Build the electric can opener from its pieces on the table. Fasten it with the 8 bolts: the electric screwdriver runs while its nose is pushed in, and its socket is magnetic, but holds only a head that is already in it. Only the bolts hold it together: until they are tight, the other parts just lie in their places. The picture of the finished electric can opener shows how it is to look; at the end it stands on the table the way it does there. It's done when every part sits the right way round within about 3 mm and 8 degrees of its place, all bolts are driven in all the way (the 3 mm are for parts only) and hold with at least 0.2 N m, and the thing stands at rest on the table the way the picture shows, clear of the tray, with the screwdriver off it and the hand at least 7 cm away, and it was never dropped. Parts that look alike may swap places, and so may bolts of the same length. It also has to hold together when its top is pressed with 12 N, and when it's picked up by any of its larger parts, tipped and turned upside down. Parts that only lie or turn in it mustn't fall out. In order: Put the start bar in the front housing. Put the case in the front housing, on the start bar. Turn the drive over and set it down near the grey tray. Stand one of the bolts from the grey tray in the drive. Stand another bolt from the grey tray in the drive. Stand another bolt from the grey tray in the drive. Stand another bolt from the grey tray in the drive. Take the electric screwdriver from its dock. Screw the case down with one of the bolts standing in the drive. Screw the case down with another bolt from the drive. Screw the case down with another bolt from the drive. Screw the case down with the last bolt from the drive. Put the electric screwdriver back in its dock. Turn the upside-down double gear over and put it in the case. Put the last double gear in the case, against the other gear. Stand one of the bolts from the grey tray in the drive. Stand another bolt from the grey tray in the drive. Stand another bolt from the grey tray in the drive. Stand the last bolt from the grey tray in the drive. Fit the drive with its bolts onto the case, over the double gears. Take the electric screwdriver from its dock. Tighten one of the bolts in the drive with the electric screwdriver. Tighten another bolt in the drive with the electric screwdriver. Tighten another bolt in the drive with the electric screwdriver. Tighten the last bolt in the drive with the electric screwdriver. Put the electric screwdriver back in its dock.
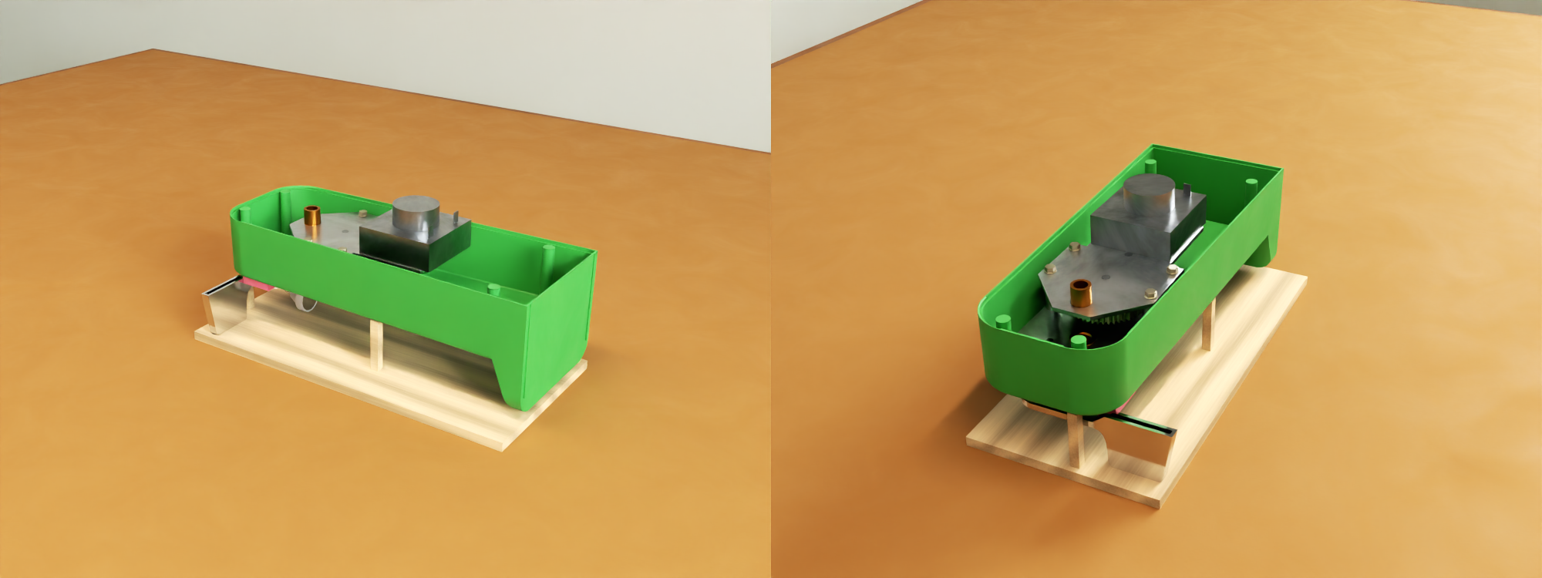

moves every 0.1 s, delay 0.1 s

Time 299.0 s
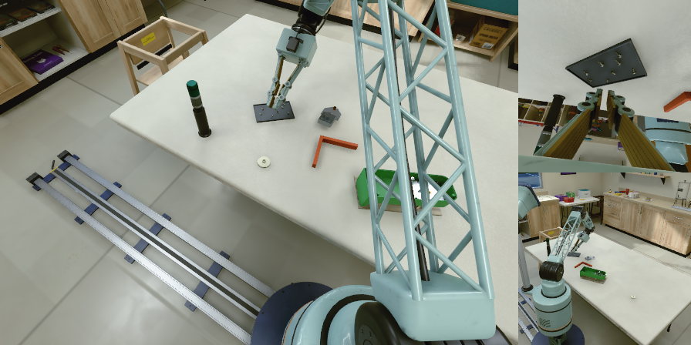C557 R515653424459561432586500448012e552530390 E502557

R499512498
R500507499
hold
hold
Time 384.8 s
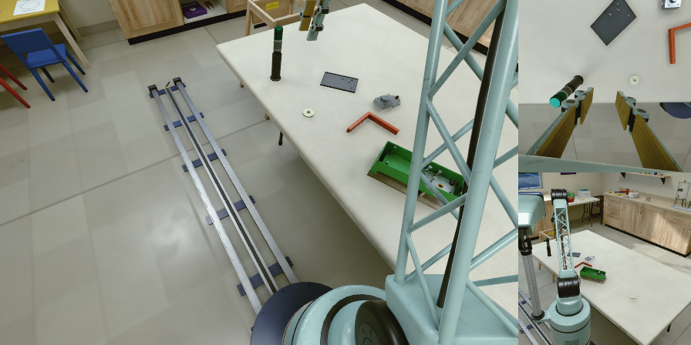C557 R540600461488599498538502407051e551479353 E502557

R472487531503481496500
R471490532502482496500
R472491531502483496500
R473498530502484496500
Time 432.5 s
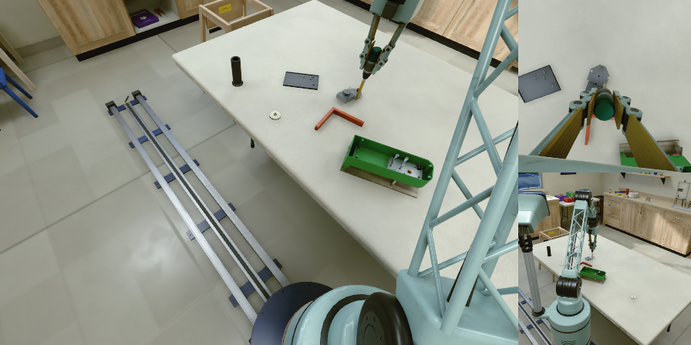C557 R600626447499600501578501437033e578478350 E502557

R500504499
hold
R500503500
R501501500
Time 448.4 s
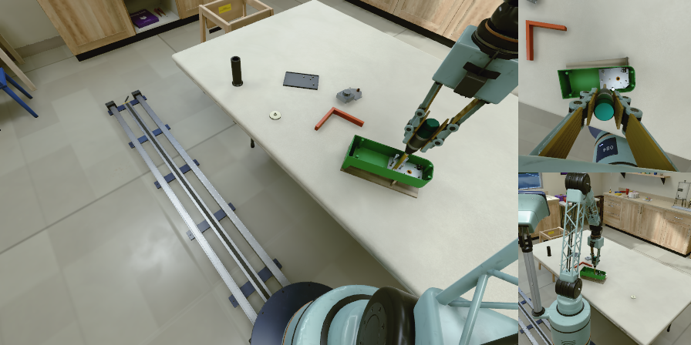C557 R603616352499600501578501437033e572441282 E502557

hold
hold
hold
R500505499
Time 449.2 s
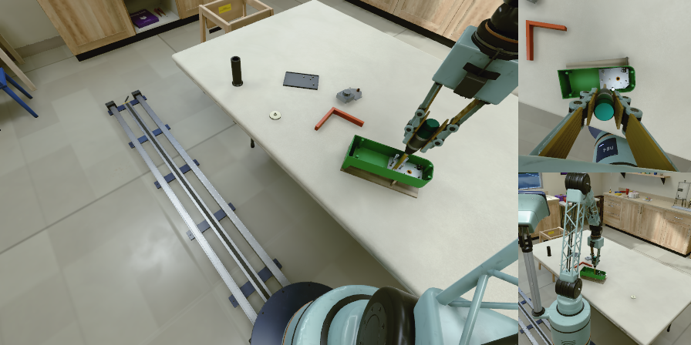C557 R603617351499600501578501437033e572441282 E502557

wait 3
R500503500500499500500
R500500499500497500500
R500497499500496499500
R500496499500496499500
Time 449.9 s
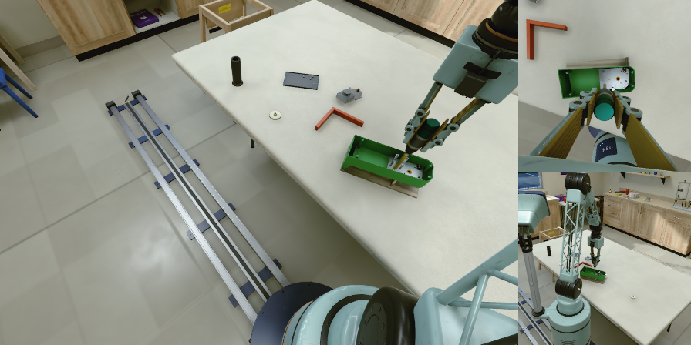C557 R603616351499600501579501439033e572441281 E502557

R500497500500497499500
R500495500
R500494500
R500493500
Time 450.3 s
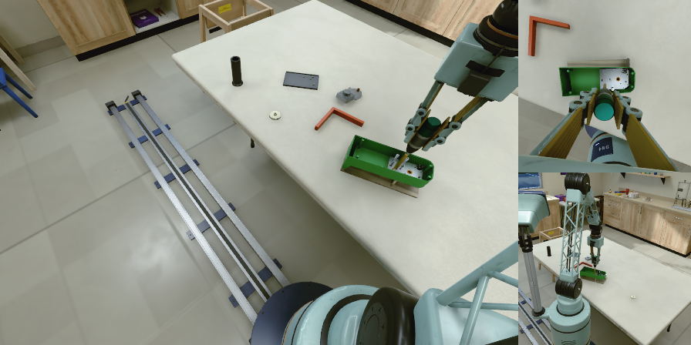C557 R603614351500600501581500442033e571440280 E502557

R500494501
R500494500500500501500
R500496500
hold
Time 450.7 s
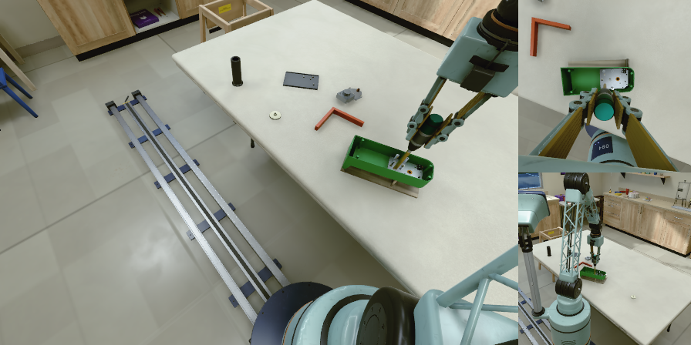C557 R603613351500600501581501442033e571440279 E502557

hold
hold
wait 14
R500497500
R500491500
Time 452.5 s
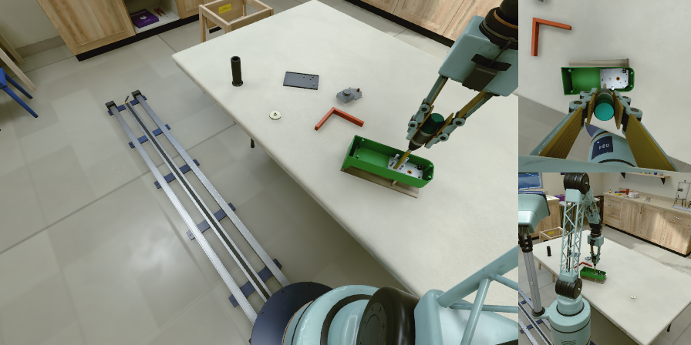C557 R603612351499600501582501442033e571440278 E502557

R500484500
R500479501
R500479505
R501484515
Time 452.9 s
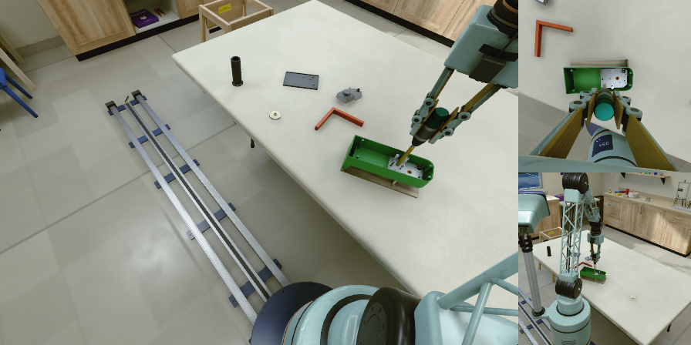C557 R603606352499600501582501442033e568439273 E502557

R501490528
R502496540
R501498548
R501502553
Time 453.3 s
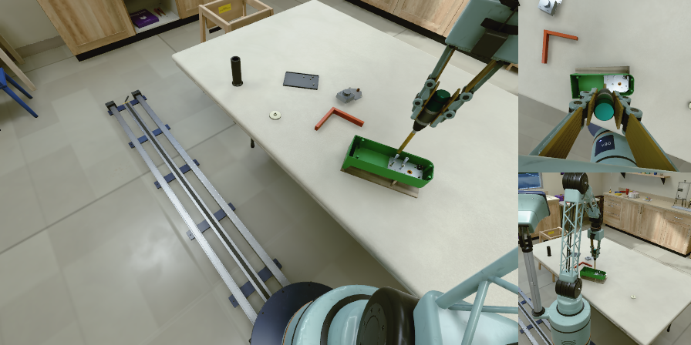C557 R604602364499600500581500442033e571441284 E502557

R502504555
R502506555
R502507553
R502508553
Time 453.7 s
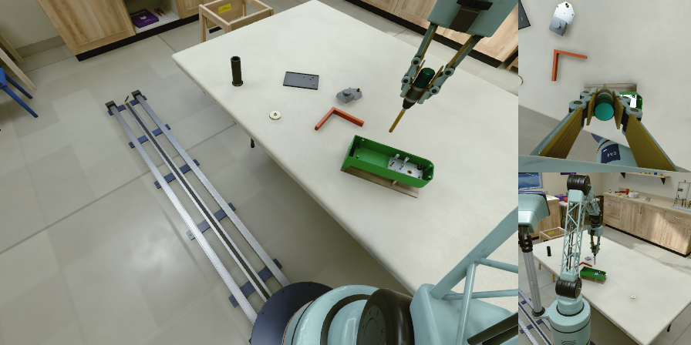C557 R604604386499600499582500442033e574448302 E502557

R503509553
R503509552
R502508551
R502509552
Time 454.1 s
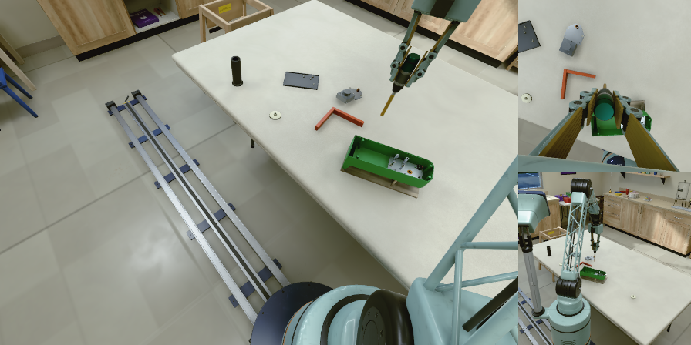C557 R605607408499600499582500442033e577456319 E502557

R503510553
R504510554
R503509553
R502508552
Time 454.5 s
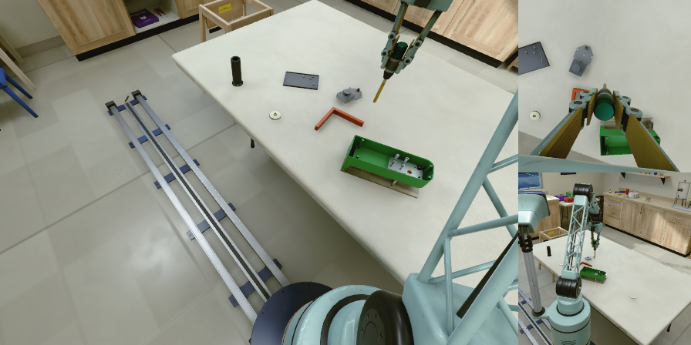C557 R606611429499600499582500442033e580467336 E502557

R502507548
R501506540
R501505532
R501503522
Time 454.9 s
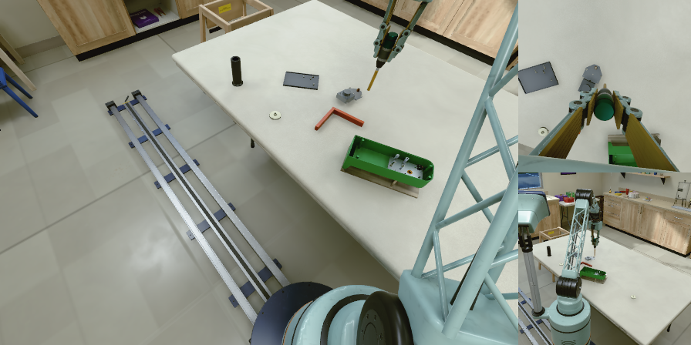C557 R607614448499600499582500442033e581477348 E502557

R501501514
R500500506
R500499502
hold
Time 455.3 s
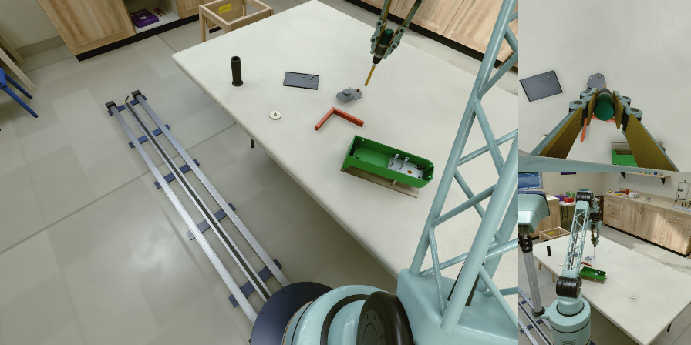C557 R607615453499600501582501442033e581479350 E502557

hold
hold
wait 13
R500500499
R502501495502500500500
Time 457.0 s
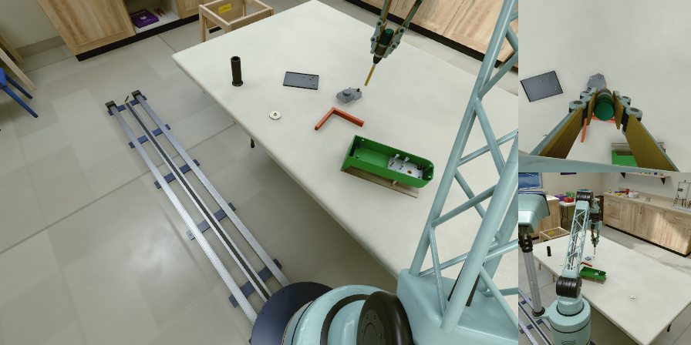C557 R607615453499600501582501442033e581479350 E502557

R503502490504500502500
R504503485507500504500
R504504483510500505500
R504506482511500506500
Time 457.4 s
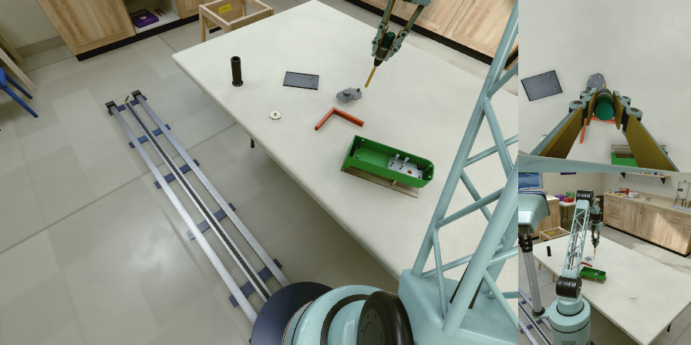C557 R608617448496600508581508443033e583473342 E502557

R505508483510500506500
R505513488507500505500
R503515493504500503500
R501514497
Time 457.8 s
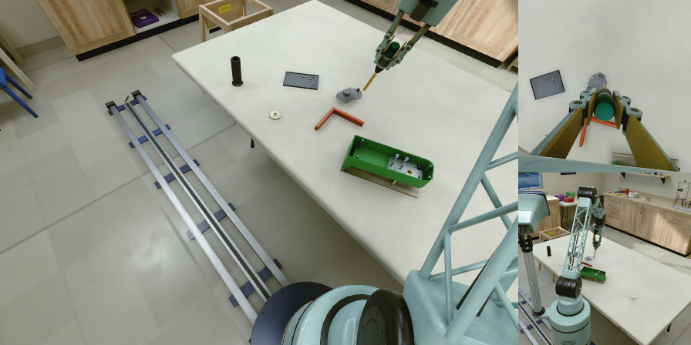C557 R610621443489597522580521444033e587469336 E502557

R500509499
R500503499
hold
hold
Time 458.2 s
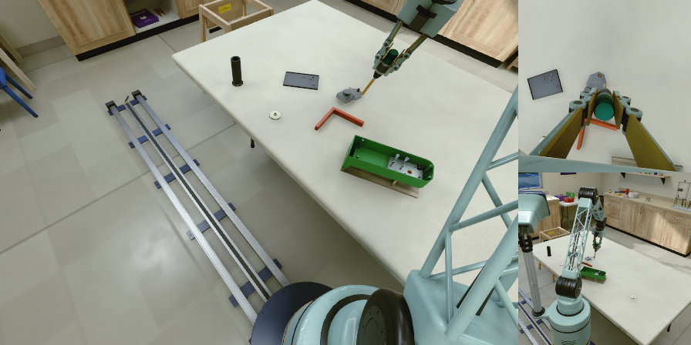C557 R610625442489597522580521444033e588470337 E502557

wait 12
R499500500
R499501500
R499502501
R499502500
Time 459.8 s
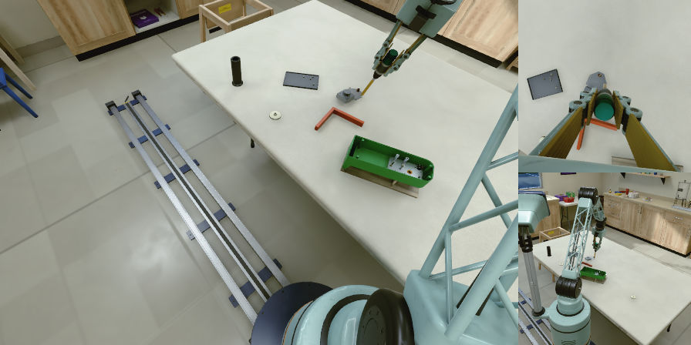C557 R610625442489597522580521444033e588470337 E502557

R499502500
R499502500
R498501504498500499500
R495499509494500497500
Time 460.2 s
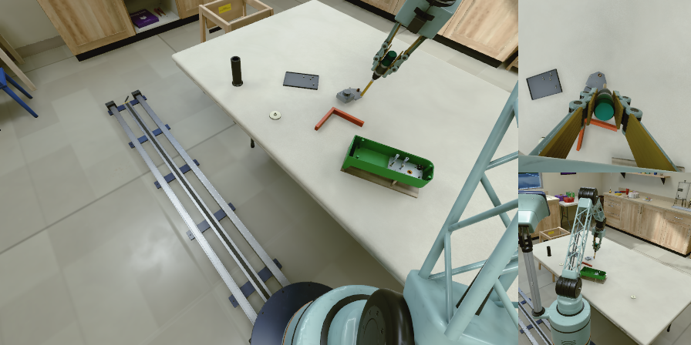C557 R610626443489597521580521444033e587471338 E502557

R492498515490500495500
R491498517488500494500
R493499516490500494500
R495500512493500495500
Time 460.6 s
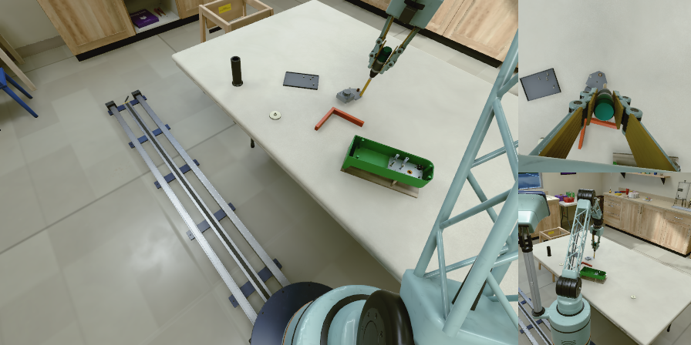C557 R607625448495600507581508442033e583478348 E502557

R497501508496493497500
R499501503498477499500
R501501499500464500500
R502501498501459500500
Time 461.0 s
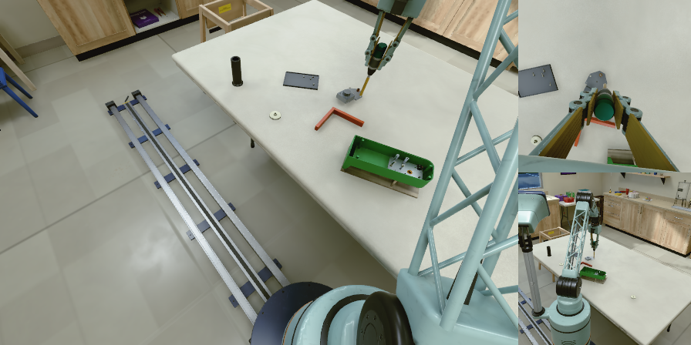C557 R605625451499600501589501454033e581481352 E502557

R502501499500459500500
R501501500499459500500
R500501500500459499500
R500501499500459499500
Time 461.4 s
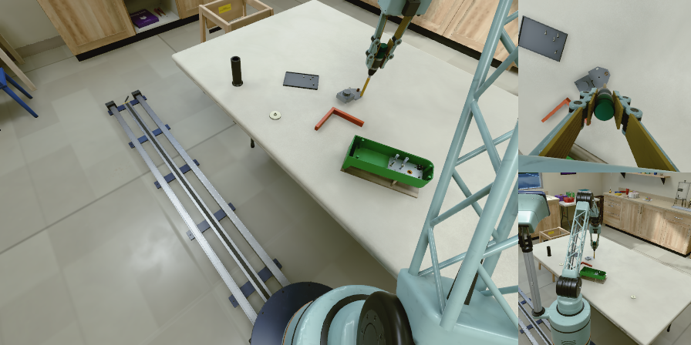C557 R606625451499600500598501519033e581481352 E502557

R500501499500474500500
R501501501500505500500
R500501501500530500500
R499502501500541500500
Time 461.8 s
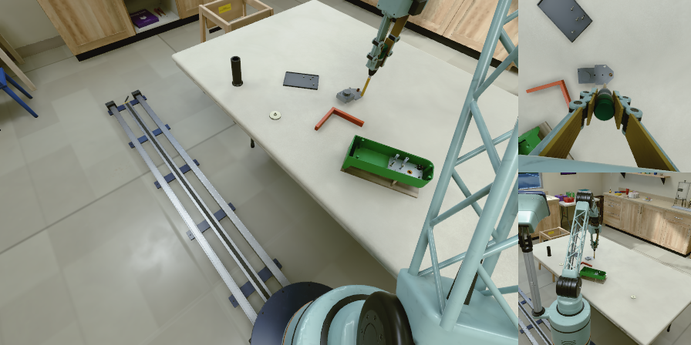C557 R606625451499600501593500536033e581481352 E502557

R498502501500542500500
R498502500500542500500
R499501500500542501500
R500501501500542501500
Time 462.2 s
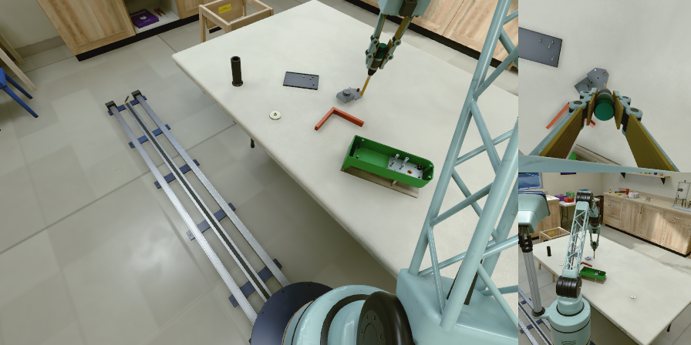C557 R606625451500600501598501478033e581480351 E502557

R501502502499535501500
R499502501499519500500
R498500500500506500500
R498501499
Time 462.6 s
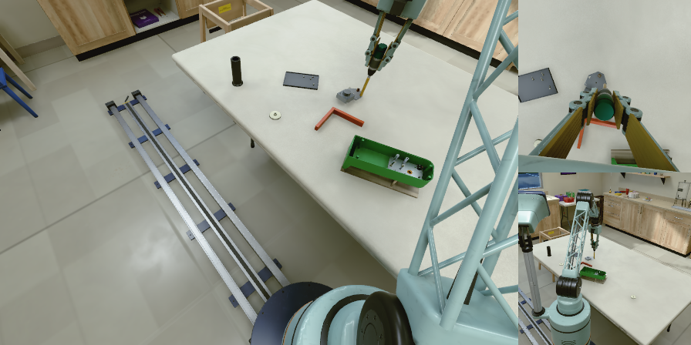C557 R606626451499600501582501443033e581481352 E502557

R499502500
R500502500
R500503500
R500503500
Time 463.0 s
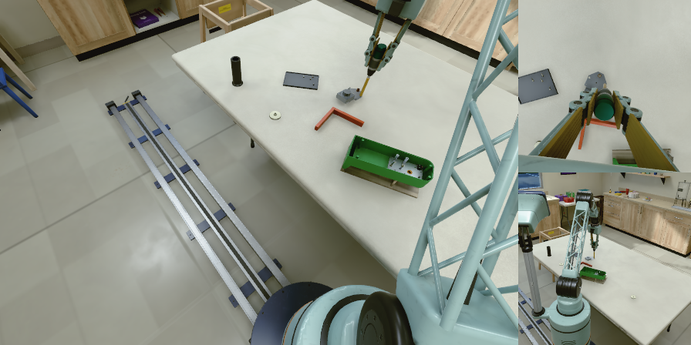C557 R605626451500600502582501442033e581481352 E502557

hold
R500504500
hold
R500504500
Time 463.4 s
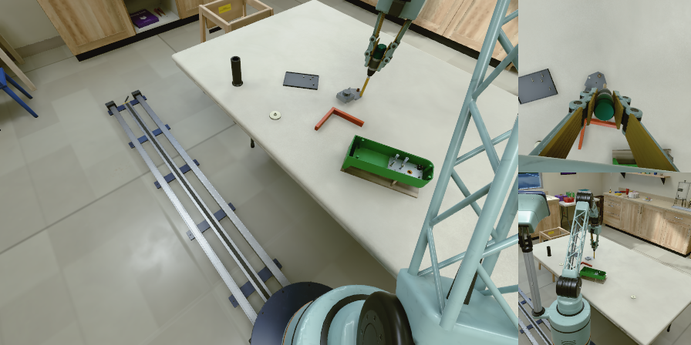C557 R606626451499600502582501442033e581481352 E502557

hold
R500501500
R500500500
R499499500
